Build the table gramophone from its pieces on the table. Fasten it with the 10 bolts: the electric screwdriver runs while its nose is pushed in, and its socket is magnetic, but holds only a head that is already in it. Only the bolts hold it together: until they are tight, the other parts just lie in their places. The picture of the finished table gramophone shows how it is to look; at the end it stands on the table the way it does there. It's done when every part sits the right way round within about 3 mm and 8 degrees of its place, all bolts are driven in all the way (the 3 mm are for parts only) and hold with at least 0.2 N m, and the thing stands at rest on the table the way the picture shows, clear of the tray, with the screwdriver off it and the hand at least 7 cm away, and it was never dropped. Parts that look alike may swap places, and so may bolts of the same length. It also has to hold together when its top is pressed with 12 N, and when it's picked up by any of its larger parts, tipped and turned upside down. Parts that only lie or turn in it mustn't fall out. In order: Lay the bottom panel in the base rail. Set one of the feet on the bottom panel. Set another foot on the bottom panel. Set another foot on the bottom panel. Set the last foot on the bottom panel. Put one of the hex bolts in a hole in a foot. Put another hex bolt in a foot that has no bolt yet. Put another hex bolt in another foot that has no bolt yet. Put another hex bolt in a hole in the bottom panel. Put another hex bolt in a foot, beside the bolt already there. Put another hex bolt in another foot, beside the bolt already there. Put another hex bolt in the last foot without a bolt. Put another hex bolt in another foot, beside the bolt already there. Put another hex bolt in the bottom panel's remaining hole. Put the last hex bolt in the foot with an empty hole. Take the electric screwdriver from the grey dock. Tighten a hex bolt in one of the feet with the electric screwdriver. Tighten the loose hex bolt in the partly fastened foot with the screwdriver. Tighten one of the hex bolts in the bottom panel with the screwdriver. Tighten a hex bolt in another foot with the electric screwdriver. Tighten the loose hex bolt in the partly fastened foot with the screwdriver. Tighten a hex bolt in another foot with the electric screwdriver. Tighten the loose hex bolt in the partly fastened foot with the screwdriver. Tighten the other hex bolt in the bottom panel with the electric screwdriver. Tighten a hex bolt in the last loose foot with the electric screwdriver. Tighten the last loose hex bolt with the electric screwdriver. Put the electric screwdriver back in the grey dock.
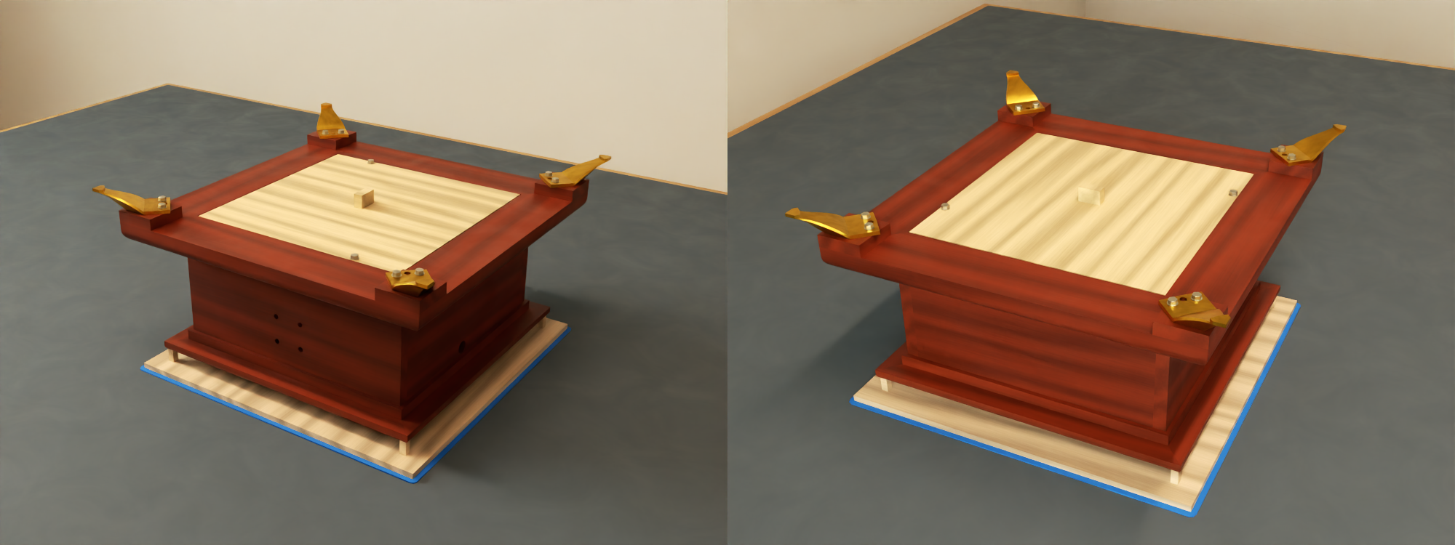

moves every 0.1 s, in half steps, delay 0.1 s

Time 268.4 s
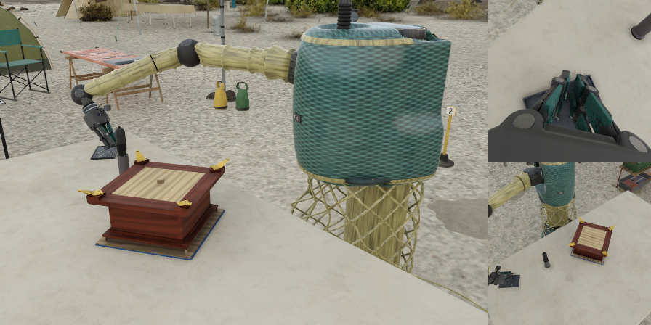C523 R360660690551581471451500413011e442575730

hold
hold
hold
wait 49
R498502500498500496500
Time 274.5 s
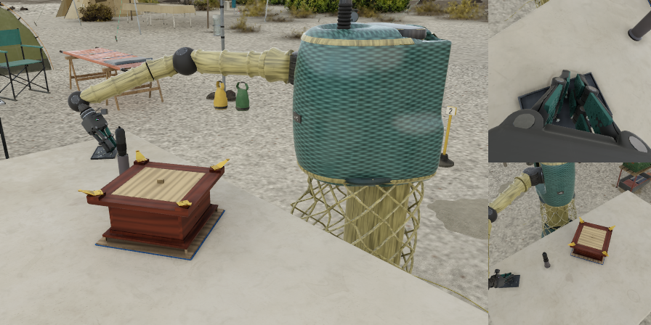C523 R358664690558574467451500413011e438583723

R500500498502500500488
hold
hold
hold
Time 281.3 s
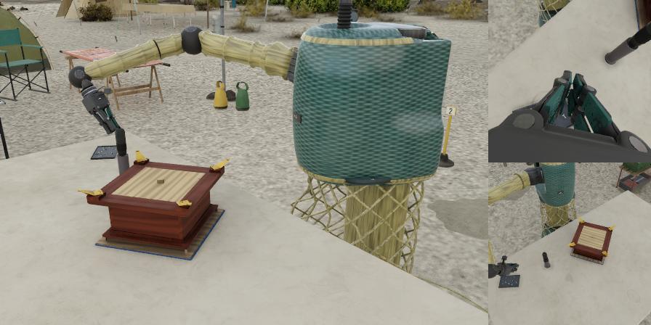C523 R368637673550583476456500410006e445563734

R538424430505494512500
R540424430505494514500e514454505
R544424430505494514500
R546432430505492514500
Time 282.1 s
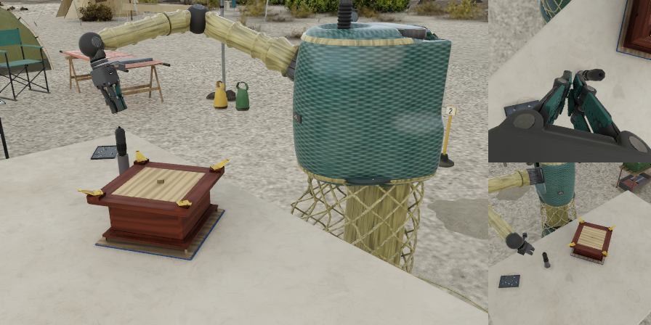C523 R386609642531594489466500406006e451542734

R559494415505490520500e499468474
R559502413505492520500
R559506411505492520500
R559510409505492520500e489468451
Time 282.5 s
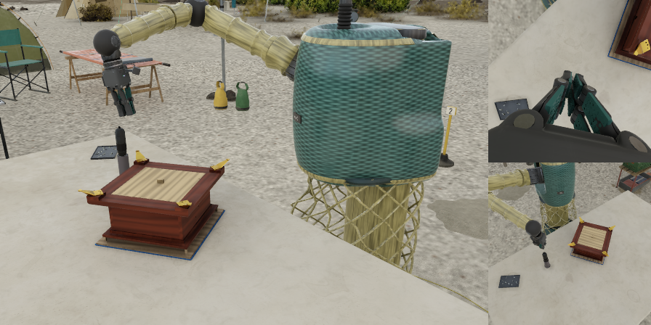C523 R398609623517598496473501404006e451534728

R557510407503490520500
R555512409503490520500
R553514409503492520500e490468429
R555516409503492522500
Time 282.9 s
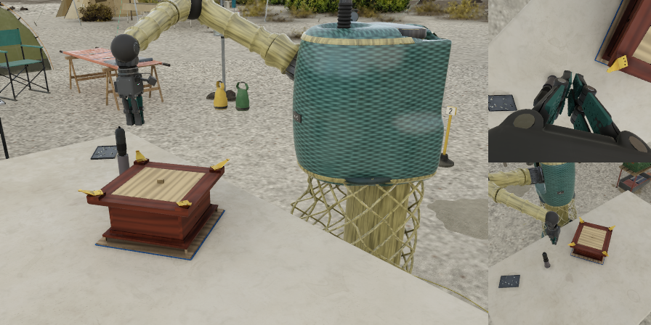C523 R410612603502600500479501402006e448526715

R557516411503490522500e492470419
R557518413501490520500
R555522415501492520500
R548530422501492518500e497480412
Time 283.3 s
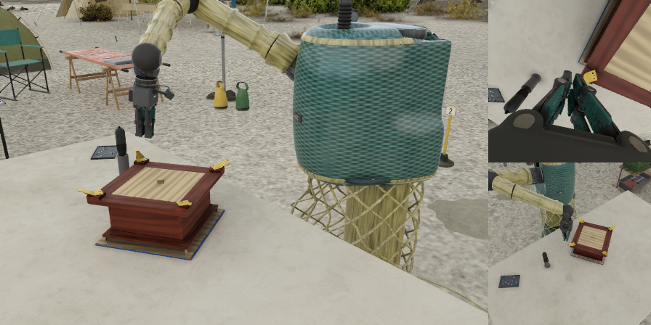C523 R422616584486599502486500401006e446519697

R539540440501494514500
R524546463500496508500
R509538484
R504528496
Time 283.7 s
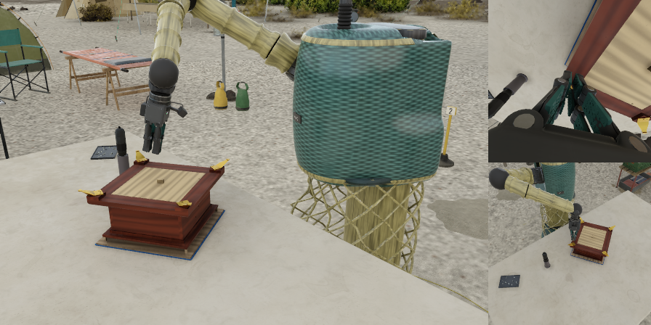C523 R428624572477597503490500401006e445517680

hold
R500502500
hold
hold
hold
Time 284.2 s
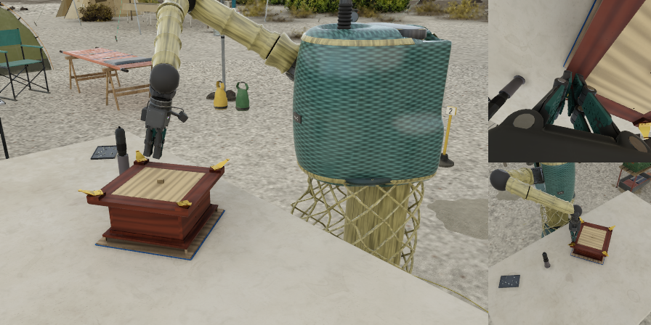C523 R428627572477597502490500401006e444518679

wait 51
R500500498500500502500
R496504498500500504500e496504500
R494506498498500504500
R492508500
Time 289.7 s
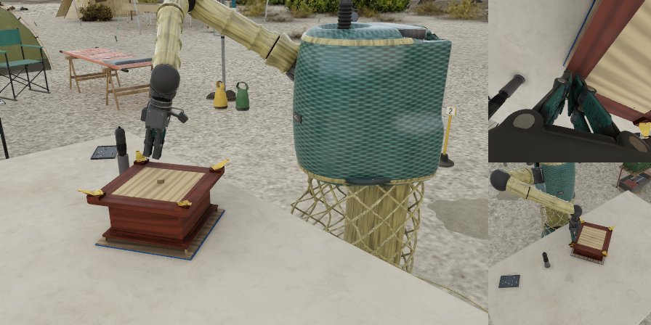C523 R428627572475597502490500401006e444518678

R494506500500500502500
R496504500
R500504502
R500504502
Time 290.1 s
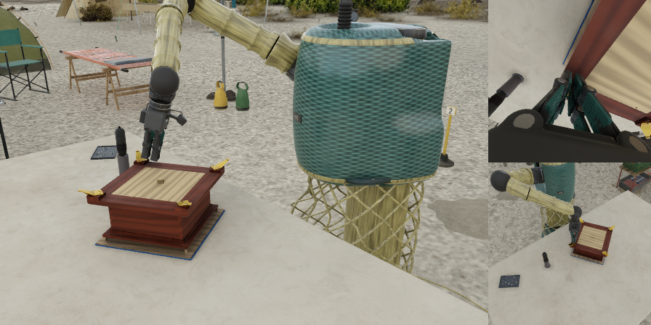C523 R427629572474597502490499401006e443519678

R500504500
R498504500
hold
R500502502500500504500
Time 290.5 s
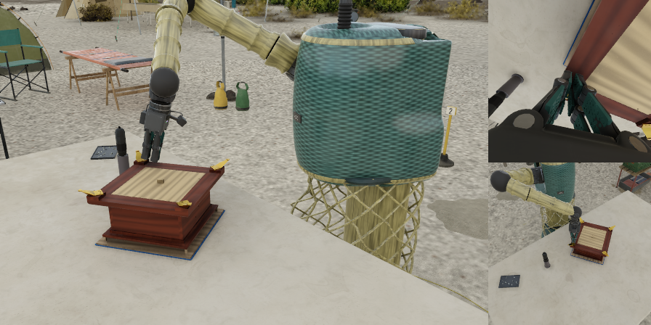C523 R426629572474597502490499401006e443519678

R500504500500500508500
R500504498501500512500
R500502498501500512500
R500502498501500510500
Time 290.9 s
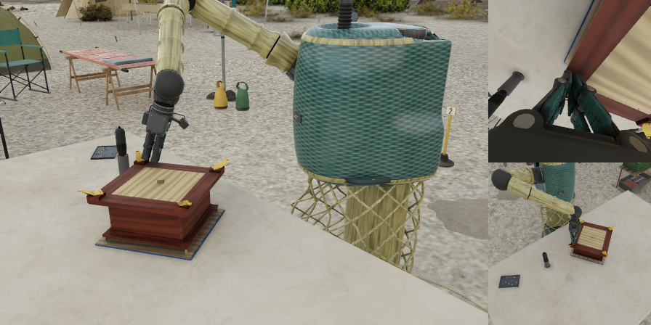C523 R427630572468595502490499401006e444517676

R500504500501500510500
hold
R500502500500500502500
hold
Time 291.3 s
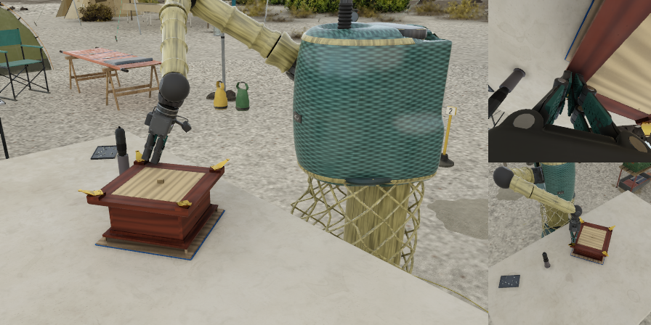C523 R427631572463593503490499401006e445515673

hold
hold
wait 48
R500500498500500500514
R500500498500500500506
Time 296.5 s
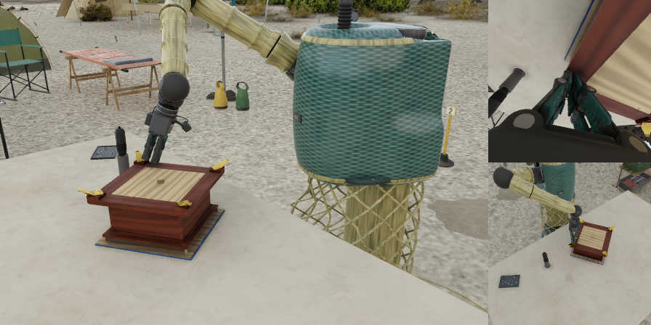C523 R427631572463593503490499401006e445515673

R500500500
hold
hold
hold
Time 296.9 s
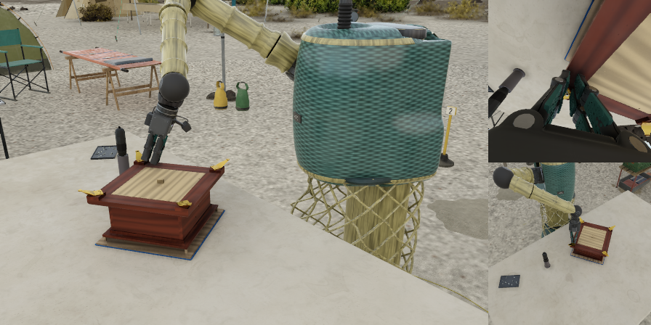C523 R427631572463593503490499401012e445515673

hold
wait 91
R500490498e500500506
R498476498
R494458506500502498500
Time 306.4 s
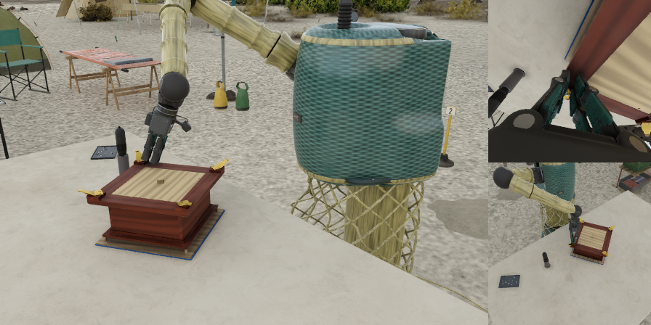C523 R427630572463593503490499401012e445515674

R491446514500506496500e512480531
R482446529498516494500
R470454542499524488500
R457462558497530484500e505508566
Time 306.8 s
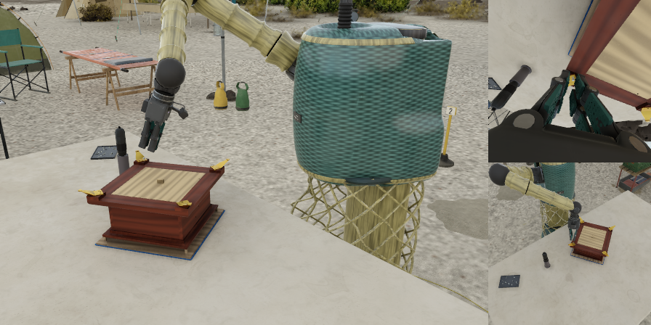C523 R425620575465594504484499401012e448511680

R448470571495536482500
R444480581493542480500e500524580
R442484581493544480500
R444488579491542480500e502532578
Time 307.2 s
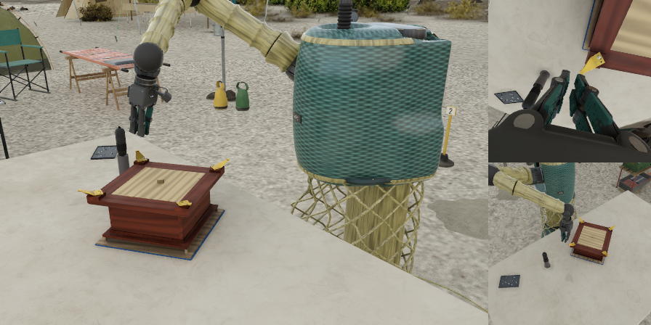C523 R414613590480598507459498409012e449514696

R446488583489542479500
R447492587487544481500
R445492587485544483500e514534583
R446494583485542485500
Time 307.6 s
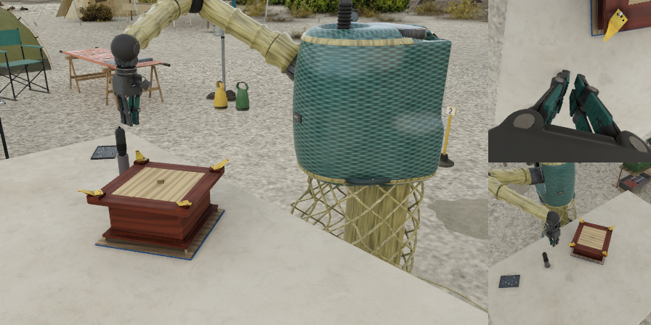C523 R403611609497600502432499427012e451521713

R444498583485542487500e516540579
R443500585483544489500
R443506585481544489500
R448518581480542491500
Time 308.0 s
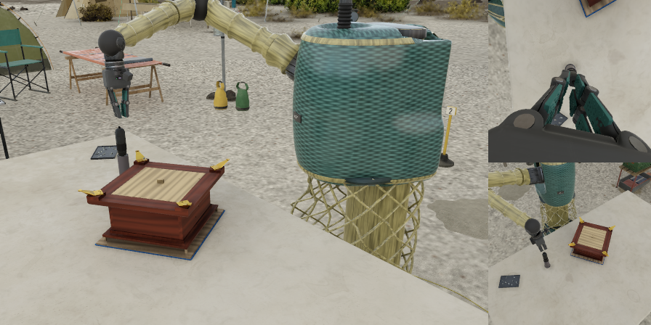C523 R391610627506599489412500453012e455529731

R450534577480538493500e521554567
R456550572482536495500
R460560568482536497500
R465562562482534499500
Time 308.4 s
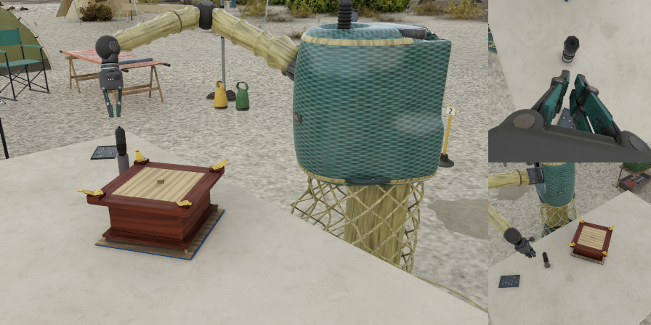C523 R380617645506596472402500481012e459540745

R465564560484532499500
R463568560484532501500e520554545
R461568562484532503500
R463566564484532503500
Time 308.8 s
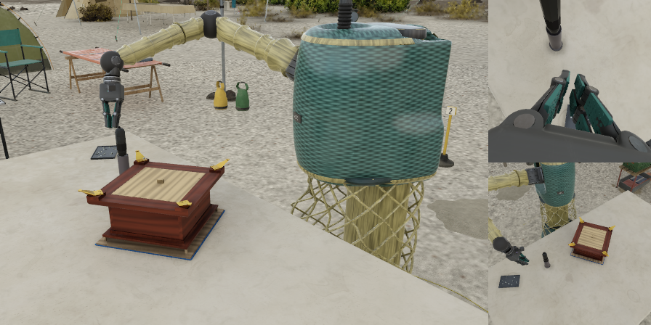C523 R372631658498592460400500506012e464550755

R465564562484532503500
R465564558484532505500
R469566556484532505500
R473562551488526505500e519542527
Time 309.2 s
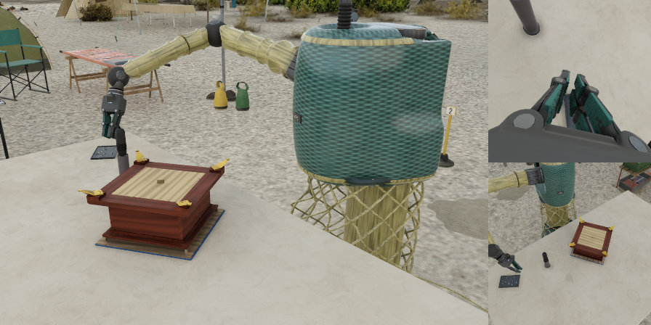C523 R364646672486586451404501529012e469560763

R478554541492520506500
R485542523494514506500
R493532510496508504500
R498516502
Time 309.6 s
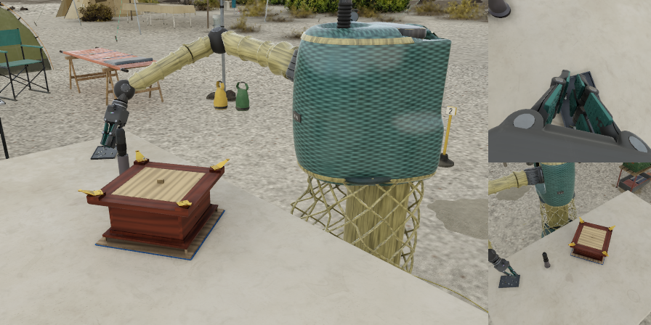C523 R359658682475581447410501544012e471567767

hold
hold
hold
hold
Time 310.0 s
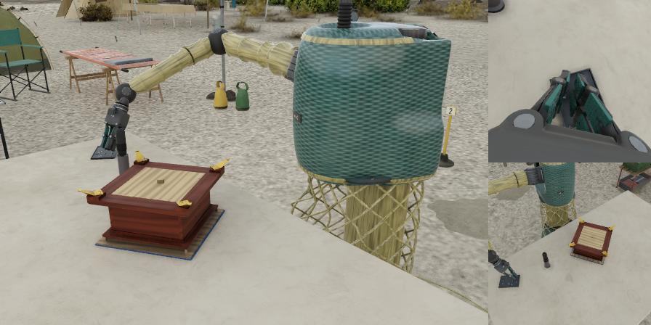C523 R359660682474581447411500545012e471568767

hold
hold
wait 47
R502500498498500502500
R502502500490500505500
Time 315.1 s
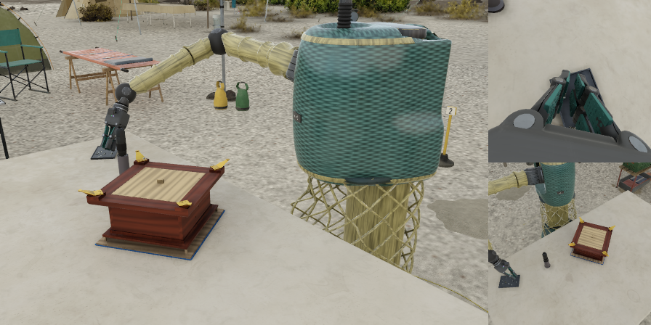C523 R359660682474581447411500545012e471568767

R502504502482500509500
R504506506478500509500
R504504506477500511500
R504506504477500511500
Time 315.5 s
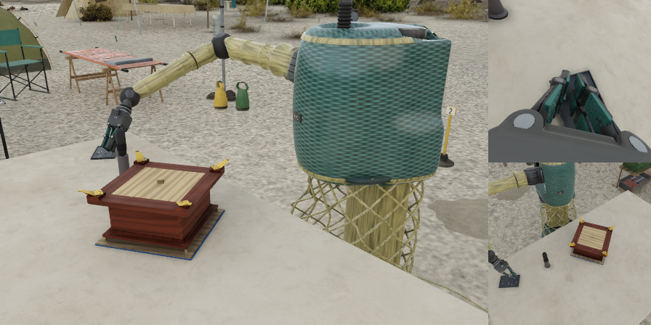C523 R359661683469571437411501545012e475574770

R504506504479498511500
R502508504488500507500
R502508502
R502504498498500500500
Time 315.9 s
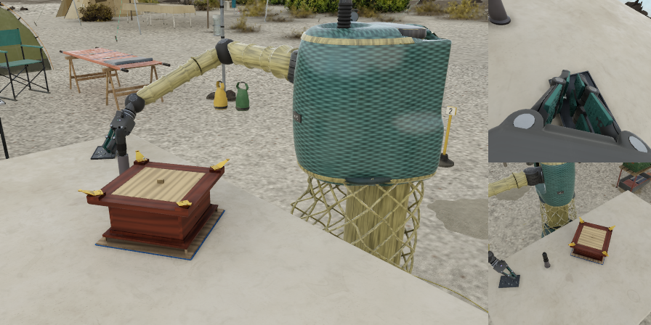C523 R359663684465562429410500545012e479580774

R502504498
hold
R500502498
R500502498500500500488
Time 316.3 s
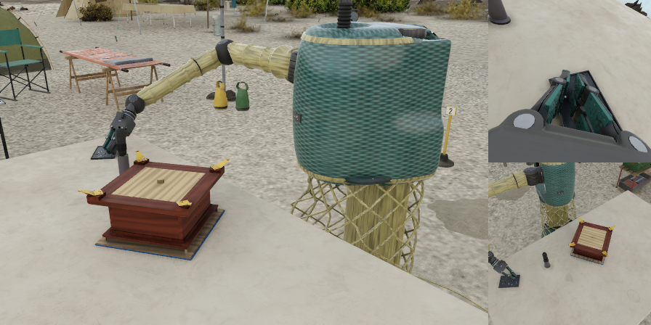C523 R359664684465561429410501545012e479581774

hold
hold
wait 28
R502492498
R502480498
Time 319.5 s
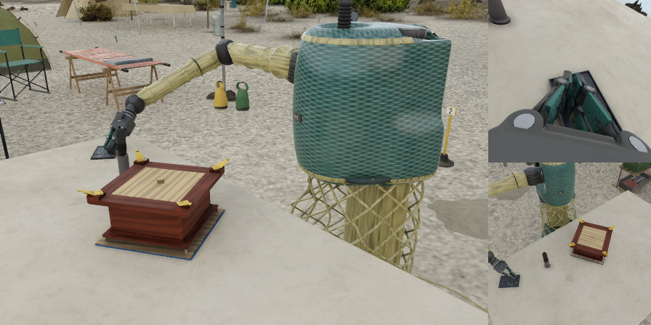C523 R359664684465561429410501545006e479581774

R504462494502500500500
R511450487
R519444477504502498500
R528442467506502496500
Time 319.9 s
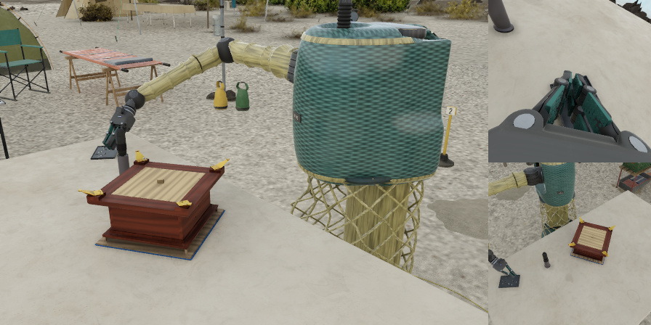C523 R360657682465562429411500545006e480578775

R536436460508502496500e514474509
R543430452510502495500
R547428448510504495500
R549428446510504495500
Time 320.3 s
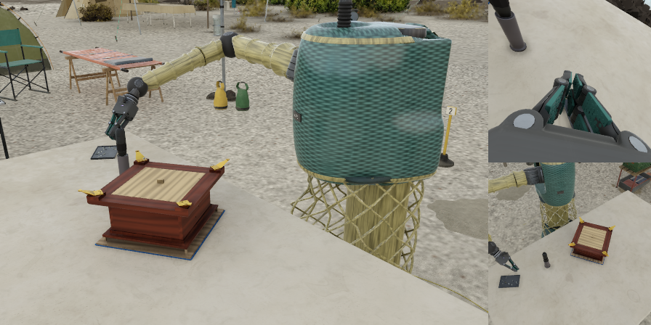C523 R368644674465567434412500547006e484572777

R549428444510502493500
R547428442510502493500
R547428440510504495500
R551432441512504493500
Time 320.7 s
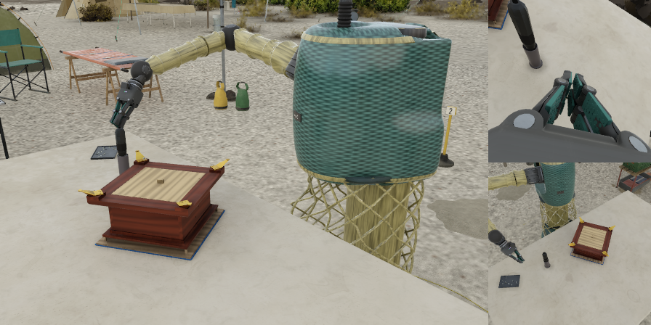C523 R378628663466573440413500549006e485564777

R557436437512504493500
R562444433512504493500e483452475
R566460427512504493500
R566476423513504491500
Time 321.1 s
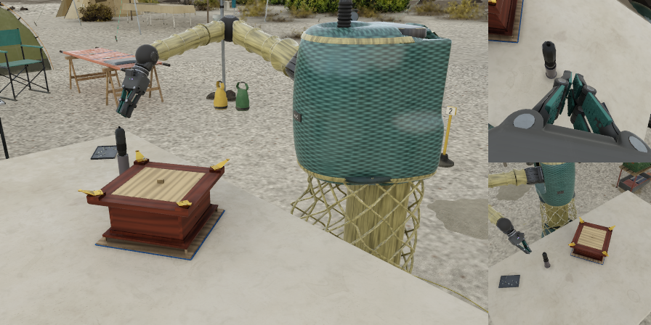C523 R389615649468579448415500553006e482554773

R564486419513504491500
R566496419515504491500e461436438
R568498421515506491500
R570502424515506489500
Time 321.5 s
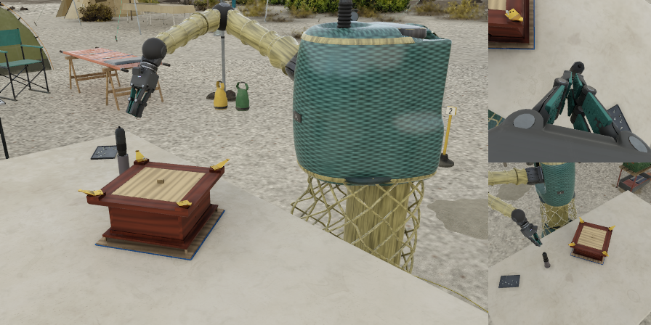C523 R403611632471586457417500556006e475540762

R568502421513504489500e462438420
R564502419513504491500
R562502421513506491500e463442406
R566502419513506491500
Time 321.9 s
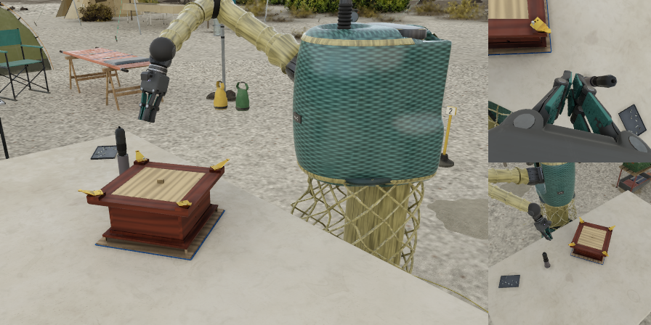C523 R417612615476592468419500559006e466526744

R568504421513504489500e469448398
R568504421513504489500
R568504423513506489500e476458393
R566504423513506491500
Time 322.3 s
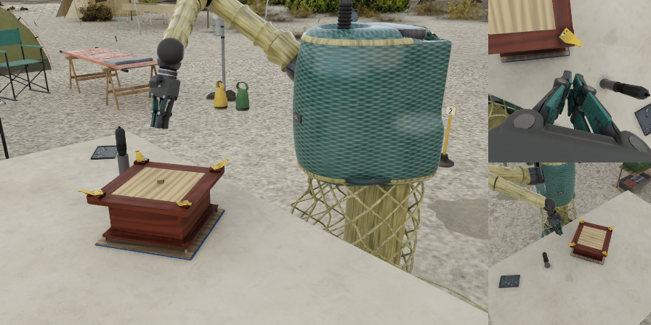C523 R431613598482596477422500563006e459513721

R566506421511504491500e480472391
R568506421511504489500
R566506423513506489500e488482389
R564506423513506489500
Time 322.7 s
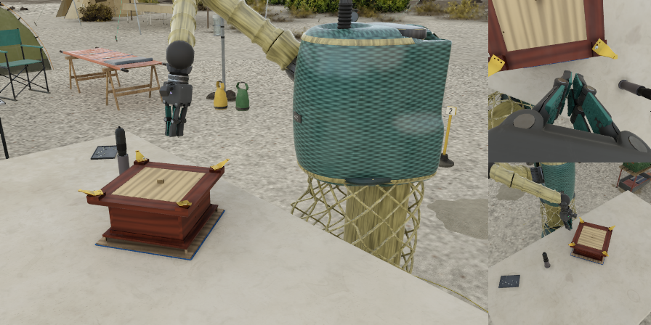C523 R446614581489599487425500566006e455506697

R564506423511506489500e492492391
R564504421511504489500
R564510425511504489500e495504396
R564516427511506489500
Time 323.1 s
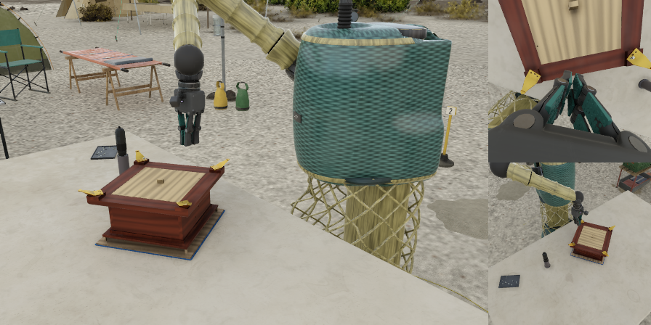C523 R459615564497600497427500569006e453503673

R553524437509504490500
R541534452506504492500e494522428
R524538471
R509536488
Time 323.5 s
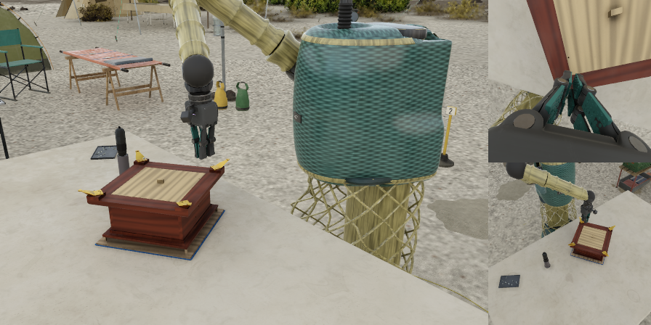C523 R471620551504600504430500571006e453506653

R502524498
hold
hold
hold
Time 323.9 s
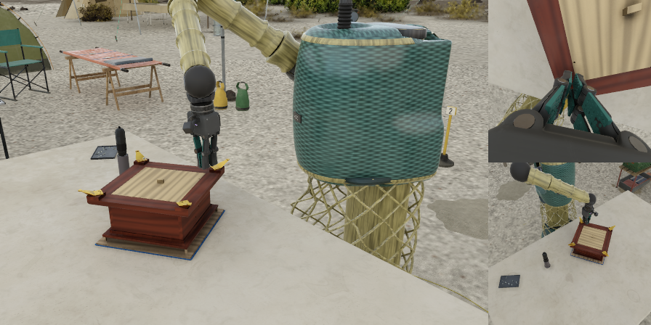C523 R472626549504600504430500572006e452508649

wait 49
R502504502504502500500
R504508504506504502500
R504510504506502504500
R504508504
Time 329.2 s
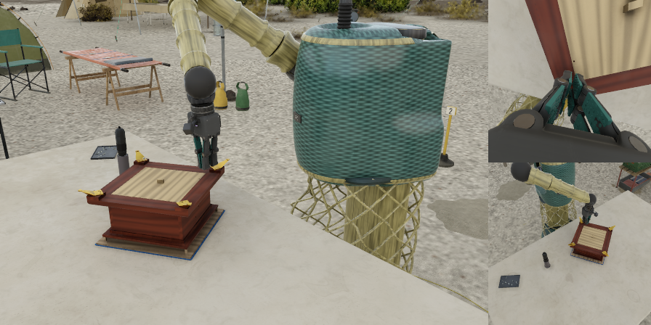C523 R472627549504600506431498573006e452507648

R504506504
R502504502
R500504500e496508502
R500504500
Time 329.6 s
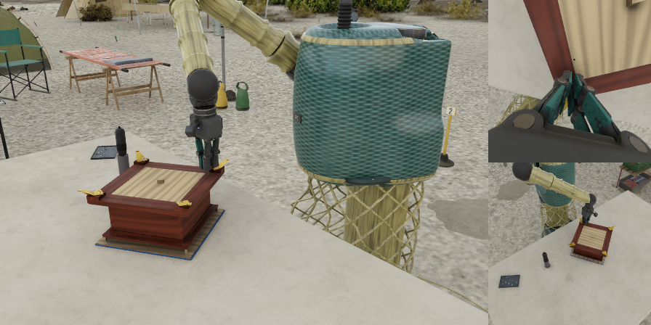C523 R473628550503600507431496573006e453507646

R502504502
hold
R502504502504500496500
R500506500509500490500
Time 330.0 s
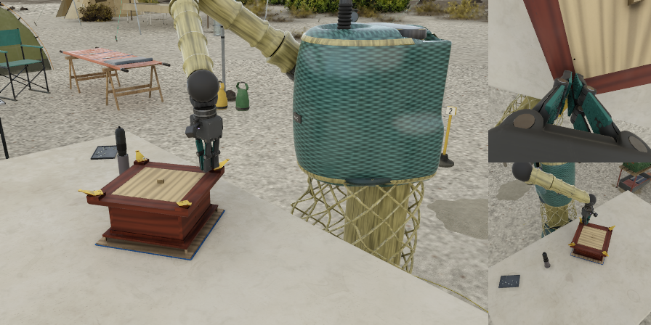C523 R473628550503600507431496573006e453508647

R498506498513500487500
R498506496515500487500
R498506496515500487500
R498506498513500487500
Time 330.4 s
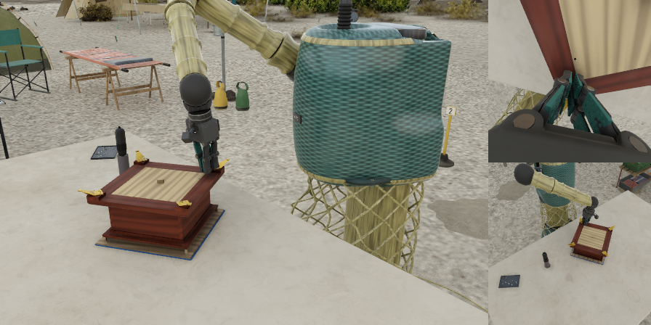C523 R473630550511598516431496572006e450513644

R498506498509500490500e487526489
hold
hold
hold
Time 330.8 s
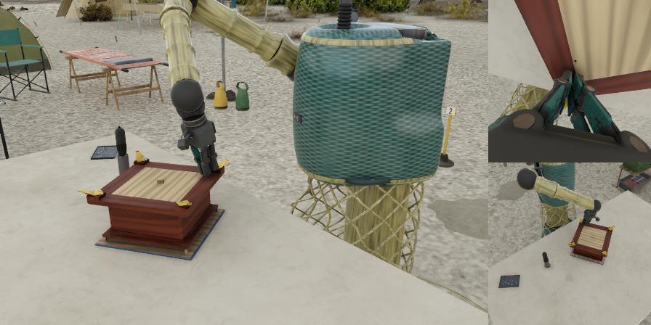C523 R472631550518596522431497572006e447518641

hold
hold
hold
hold
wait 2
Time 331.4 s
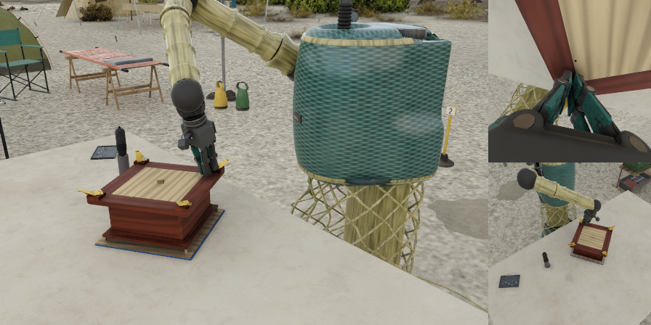C523 R472631550518596522431496572006e447517641

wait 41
R500500500500500500514
R500500500500500500506
hold
hold
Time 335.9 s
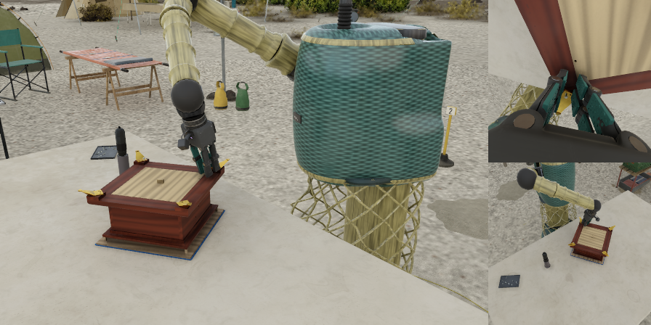C523 R472631550518596522431496572011e447517641

hold
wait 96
R502496500
R502484500
R500470502
